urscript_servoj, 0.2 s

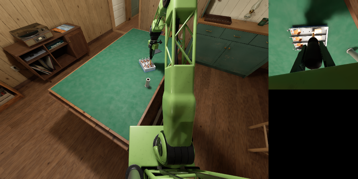R joints -1 44 92 0 43 61, 924 5 162, 1 -1 -100, -86 -51 0, 37. Torso joints 622. Base. Head 0 54. Camera 12 195 773, 59 0 -81, 0 -100 0
servoj([-0.0095, 0.7705, 1.6110, -0.0070, 0.7584, 1.0621])
rq_move(165)
set_torso([0.622])
set_base([0.000, 0.000, 0.0000])
set_head([-0.0010, 0.9441])

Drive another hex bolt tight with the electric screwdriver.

servoj([-0.0087, 0.7770, 1.6130, -0.0028, 0.7516, 1.0584])
rq_move(254)
set_base([0.000, 0.000, 0.0001])
